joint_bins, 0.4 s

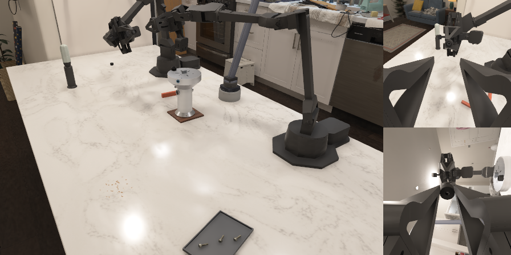R joints 13 9 116 106 98 -30, 364 -198 301, -18 94 30, -13 28 -95, 19. L joints 62 14 76 18 21 -19, 328 -91 335, 33 -88 -34, -93 -36 0, 36. Camera 831 974 565, -47 -73 -49, -84 54 0

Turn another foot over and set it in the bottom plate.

157 143 103 137 131 127 57 128 128 128 128 128 128 139
